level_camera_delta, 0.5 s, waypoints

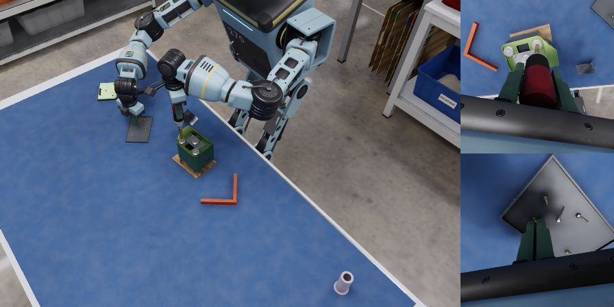R -402 1314 1222, 0 100 1, 82 0 -57, 2. L -175 1038 1019, 0 100 0, -32 0 95, 37. Base. Camera 1329, 1 78 63, 100 -1 0

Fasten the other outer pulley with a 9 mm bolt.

R500500500500500500498 L500506500500500500490
